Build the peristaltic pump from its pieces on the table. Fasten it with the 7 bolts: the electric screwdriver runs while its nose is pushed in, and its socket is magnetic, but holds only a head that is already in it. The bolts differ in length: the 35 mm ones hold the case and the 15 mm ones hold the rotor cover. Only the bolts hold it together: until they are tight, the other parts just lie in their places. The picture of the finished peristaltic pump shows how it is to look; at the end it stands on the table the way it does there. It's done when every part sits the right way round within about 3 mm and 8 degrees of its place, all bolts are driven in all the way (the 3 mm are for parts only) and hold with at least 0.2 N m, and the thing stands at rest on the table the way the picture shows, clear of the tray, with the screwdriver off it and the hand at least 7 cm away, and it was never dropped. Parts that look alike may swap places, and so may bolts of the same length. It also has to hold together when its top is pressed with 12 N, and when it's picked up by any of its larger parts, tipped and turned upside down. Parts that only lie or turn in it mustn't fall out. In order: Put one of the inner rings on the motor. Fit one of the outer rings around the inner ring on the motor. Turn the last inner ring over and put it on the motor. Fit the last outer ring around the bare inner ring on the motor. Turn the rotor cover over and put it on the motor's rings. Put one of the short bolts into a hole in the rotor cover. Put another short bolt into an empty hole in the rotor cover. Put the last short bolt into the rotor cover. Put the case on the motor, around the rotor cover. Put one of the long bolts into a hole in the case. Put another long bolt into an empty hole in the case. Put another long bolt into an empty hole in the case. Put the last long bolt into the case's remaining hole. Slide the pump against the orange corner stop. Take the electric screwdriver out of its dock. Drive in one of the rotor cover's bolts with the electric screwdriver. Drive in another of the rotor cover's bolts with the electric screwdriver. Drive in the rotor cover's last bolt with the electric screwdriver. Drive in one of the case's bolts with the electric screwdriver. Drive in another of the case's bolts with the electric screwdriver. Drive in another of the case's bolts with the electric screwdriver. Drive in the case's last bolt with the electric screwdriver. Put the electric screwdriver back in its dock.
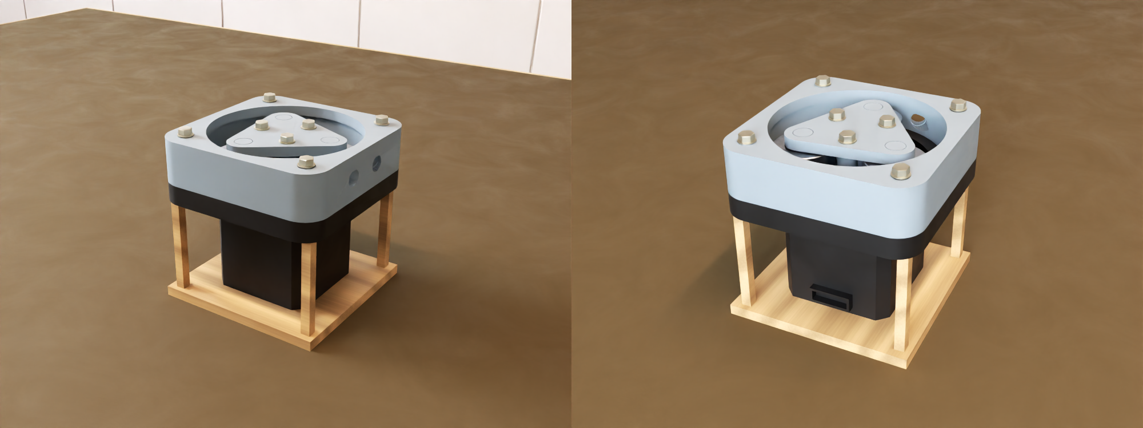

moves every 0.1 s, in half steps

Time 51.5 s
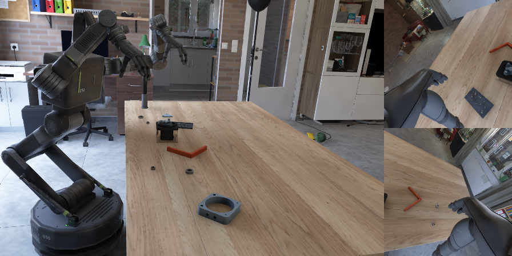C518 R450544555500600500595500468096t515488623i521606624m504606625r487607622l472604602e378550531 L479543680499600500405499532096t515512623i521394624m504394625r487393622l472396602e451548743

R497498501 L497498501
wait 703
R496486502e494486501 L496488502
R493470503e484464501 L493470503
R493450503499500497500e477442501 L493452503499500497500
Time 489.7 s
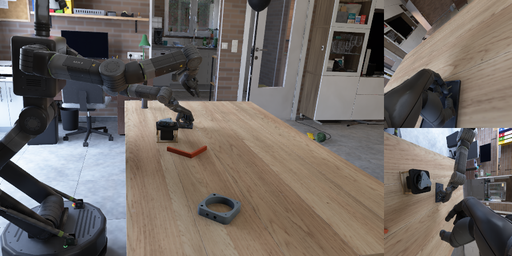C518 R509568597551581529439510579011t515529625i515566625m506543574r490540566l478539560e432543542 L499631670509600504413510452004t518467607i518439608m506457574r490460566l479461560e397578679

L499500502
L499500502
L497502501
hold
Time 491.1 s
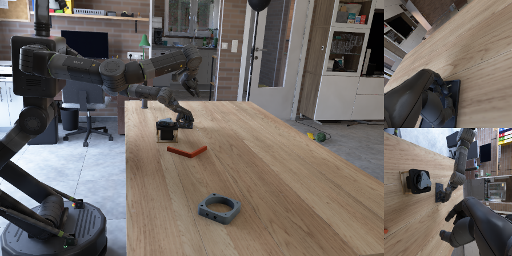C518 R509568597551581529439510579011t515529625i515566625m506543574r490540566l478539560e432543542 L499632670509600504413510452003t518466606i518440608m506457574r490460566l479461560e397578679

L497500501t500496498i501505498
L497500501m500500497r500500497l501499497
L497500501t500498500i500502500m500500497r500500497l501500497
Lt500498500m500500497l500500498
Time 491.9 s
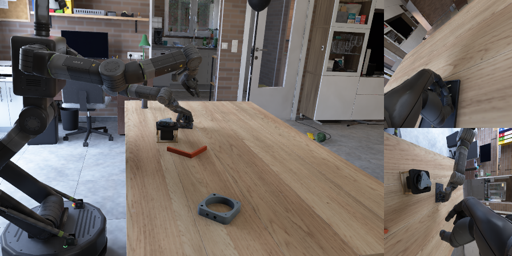C518 R509568597551581529439510579011t515529625i515566625m506543574r490540566l478539560e432543542 L499632670509599504413510452000t518461605i519445606m507456566r490460559l479461553e397578679

Lt500497499i500503499m500500497r500499498
Lm500499498l500499499
L496502502r500499499
Lm500499499r499499499l500499499
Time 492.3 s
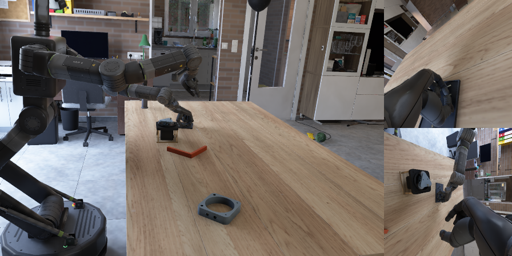C518 R509568597551581529439510579011t515529625i515566625m506543574r490540566l478539560e432543542 L499632670510599504413510452000t518460605i519446606m507456563r490459557l478459552e397578679

L496500502r499499499l500499499
Lr500498499
Li501504499
hold
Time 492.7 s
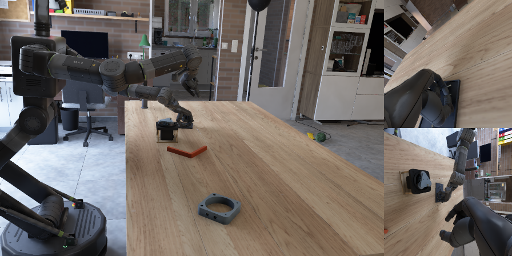C518 R509568597551581529439510579011t515529625i515566625m506543574r490540566l478539560e432543542 L499632670509599504413510452000t518460605i519446607m507455563r490457556l478458551e397578679

hold
Lt500496499
Le491522467
hold
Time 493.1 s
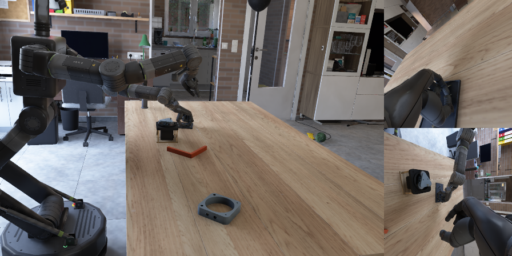C518 R509568597551581529439510579011t515529625i515566625m506543574r490540566l478539560e432543542 L499632670509599504413510452000t518460606i519446607m507455563r490457556l478458551e396580677

L496502499i501505497
Lt501496498
hold
hold
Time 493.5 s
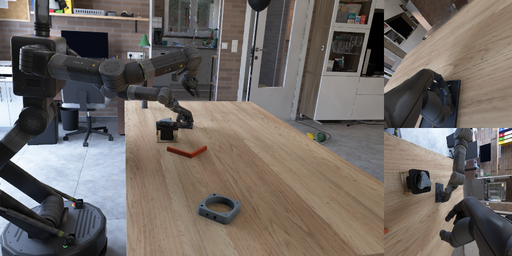C518 R509568597551581529439510579011t515529625i515566625m506543574r490540566l478539560e432543542 L499632670509599504413510452000t518460605i520446607m507455563r490457556l478458551e396581675

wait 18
Lt501496499
hold
hold
hold
Li500504498
L497500501t501497499
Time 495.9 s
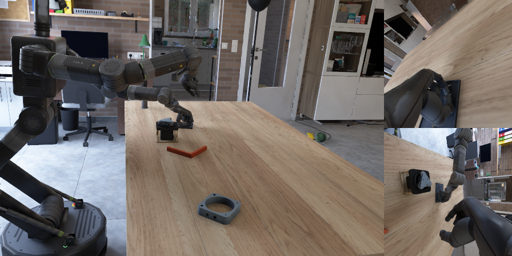C518 R509568597551581529439510579011t515529625i515566625m506543574r490540566l478539560e432543542 L499632670509599504413510452000t518460606i520446607m507455563r490457556l478458551e396581675

L497498501t501498499i499503498m500500501r500500501l500500501
L497490501500502500500i500503499m500500502e503492509
L497478501t501498500r500501502l501501502
L495466497502504497500i500502499m500500502
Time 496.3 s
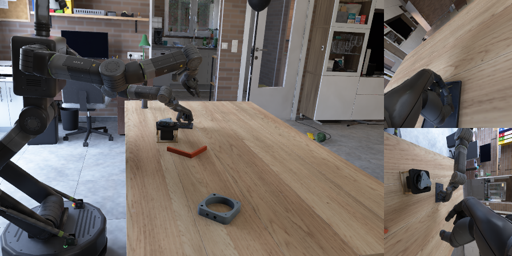C518 R509568597551581529439510579011t515529625i515566625m506543574r490540566l478539560e432543542 L499629670509599504412510453000t519460606i519446608m507455564r490458558l478459552e396581676

L492460490505508496500t500498499m500501502r500501502l501501502
L490458483511512495500m500501502e493506517
L487454476516516491500
L485456473520522489500t500499499m500500501r500500501l500500501
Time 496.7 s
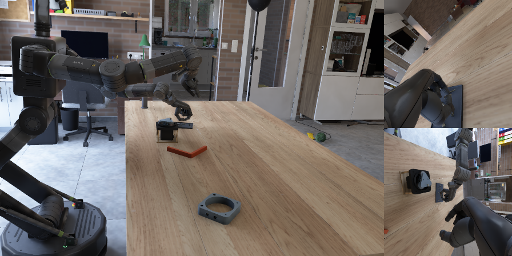C518 R509568597551581529439510579011t515529625i515566625m506543574r490540566l478539560e432543542 L497621666515598512409519463000t518460606i519446607m507456566r490458559l479459554e394583680

L484458467522526489500m500500501
L482460466525526488500
L483462464525526488500m500500501
L482464466525528488500
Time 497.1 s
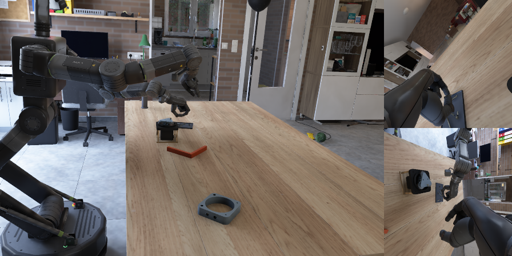C518 R509567597551581529439510579011t515529625i515566625m506543574r490540566l478539560e432543542 L495614661526594523406530482000t518460606i519446607m507456567r490458560l479459554e391586684

L482464466525528488500
L482468466525528488500
L482470466525528488500
L482474466525528488500
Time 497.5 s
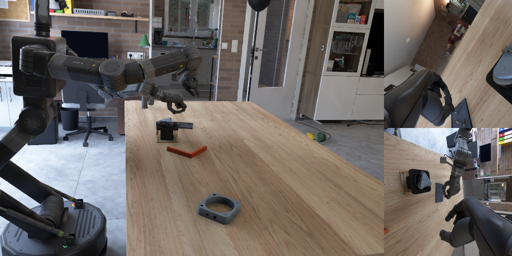C518 R509568597551581529439510579011t515529625i515566625m506543574r490540566l478539560e432543542 L492606653541584534409540511000t518460606i519446607m507456567r490458560l479459554e389587687

L481476467522526489500
L482476466524528487500e494492523
L481476467525528488500
L482476470525528488500
